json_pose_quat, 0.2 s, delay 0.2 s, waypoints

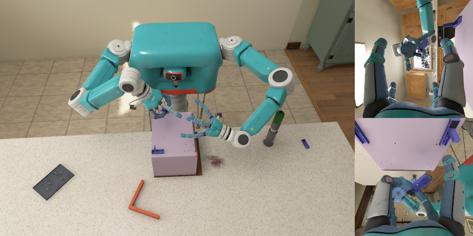R 416 -44 272, -1 59 -81, -73 55 41, 12, tips 0 -13 111, 75 0 122, 0 12 111, -82 0 120. L 459 46 276, -32 -91 27, -62 -2 -78, 126, tips 0 73 123, 73 0 123, 0 -73 123, -73 0 123. Base. Camera 1151 -21 1088, -65 2 -76, 3 100 -1
{"right": {"position": [0.416, -0.044, 0.272], "rotation": [0.116, -0.380, 0.872, 0.285], "gripper": 0.012, "thumb": [0.000, -0.013, 0.111], "index": [0.075, 0.000, 0.122], "middle": [0.000, 0.012, 0.111], "ring": [-0.082, 0.000, 0.120]}, "left": {"position": [0.459, 0.046, 0.276], "rotation": [0.365, 0.085, -0.598, 0.709], "gripper": 0.126, "thumb": [0.000, 0.073, 0.123], "index": [0.073, 0.000, 0.123], "middle": [0.000, -0.073, 0.123], "ring": [-0.073, 0.000, 0.123]}, "base": [0.000, 0.000, 0.000]}

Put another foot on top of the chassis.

{"right": {"position": [0.416, -0.027, 0.276], "rotation": [0.150, -0.452, 0.831, 0.288], "gripper": 0.000, "thumb": [0.000, -0.007, 0.107], "middle": [0.000, 0.002, 0.105], "ring": [-0.086, 0.000, 0.117]}, "left": {"position": [0.459, 0.047, 0.276], "rotation": [0.362, 0.083, -0.602, 0.707], "middle": [0.000, -0.073, 0.124]}, "base": [0.000, 0.000, 0.001]}
